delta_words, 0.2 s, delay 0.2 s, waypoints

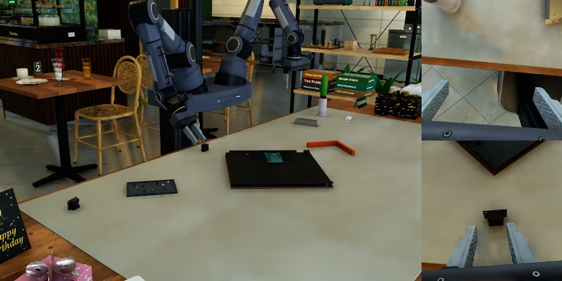R -44 507 1620, 58 71 -39, -56 0 -83, 38. L 403 393 2168, 0 100 0, -66 0 -75, 110. Base. Camera 546, 0 30 95, 100 -1 0

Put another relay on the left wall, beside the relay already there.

R right 10 down 14 near 13 cw 1 L right 0 tipaway 0 B500500500
